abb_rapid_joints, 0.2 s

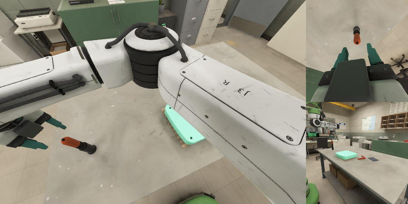R joints -11 88 -90 91 88 -91 -124, 717 451 1038, 0 0 -100, -72 69 0, 60. Torso joints 475. Base. Head -20 56. Camera 509 171 1384, 52 -19 -83, -34 -94 0
MoveAbsJ [-11.2,87.6,-89.5,90.7,87.8,-90.7,-124.4], vmax, fine, tool0;
g_MoveTo 59.6;
Set_torso [474.7];
Set_base [0.0,0.0,0.0];
Set_head [-19.9,56.1];

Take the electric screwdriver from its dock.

MoveAbsJ [-10.9,86.6,-90.2,90.8,86.7,-90.0,-124.6], vmax, fine, tool0;
Set_base [0.0,0.1,0.0];
